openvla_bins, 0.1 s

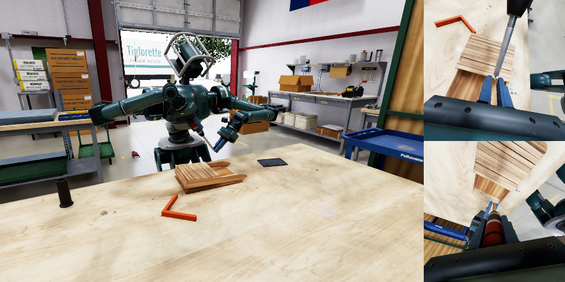R -67 -61 1029, 50 70 51, -81 17 57, 30. L 19 42 1111, -63 77 -11, -48 -27 84, 12. Base. Camera 512, 1 -95 -30

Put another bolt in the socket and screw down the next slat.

128 127 127 128 128 128 0 129 126 129 128 128 128 38 128 128 128
